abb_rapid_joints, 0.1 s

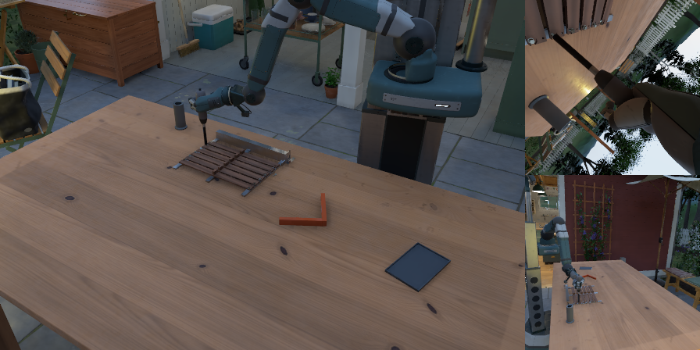R joints 85 64 98 -61 -91, 86 -694 165, -53 -84 -14, 85 -52 -12, 0, tips 35 63 103, 20 37 68, 6 35 70. Torso joints 711. Base. Camera 1469 41 880, -79 -28 -55, -32 95 -1
MoveAbsJ [85.0,63.9,98.0,-61.2,-90.8], vmax, fine, tool0;
g_MoveTo 0.0;
Set_thumb [34.7,63.1,103.1];
Set_index [19.8,37.1,68.0];
Set_middle [5.6,35.3,69.9];
Set_torso [710.5];
Set_base [0.0,0.0,0.0];

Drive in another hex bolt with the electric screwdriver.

MoveAbsJ [85.0,64.4,97.5,-61.7,-91.0], vmax, fine, tool0;
Set_thumb [34.6,64.9,102.5];
Set_index [20.8,46.0,59.0];
Set_middle [5.6,43.4,55.2];
